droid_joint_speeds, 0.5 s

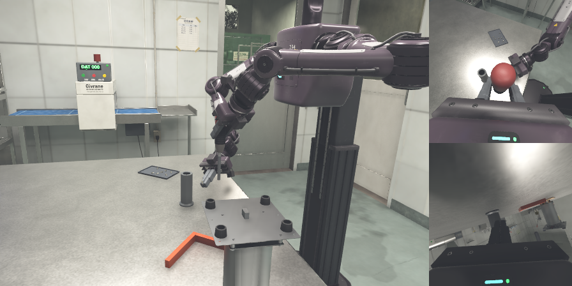R joints 58 29 -125 96 34 -23 -101, 453 65 49, 60 68 -41, -65 72 24, 2. L joints 59 78 -64 126 -52 9 67, 430 150 247, 23 -63 -75, -94 -34 0, 34. Torso joints 758. Base. Camera 687 989 447, -27 -93 -25, -96 27 3

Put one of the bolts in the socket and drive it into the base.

[-0.40, -0.56, -0.04, -0.37, 0.80, -0.27, -0.87, 1.00, 0.00, -0.01, 0.00, 0.00, -0.01, -0.01, 0.00, 1.00, 0.000, 0.000, 0.000, 0.000]
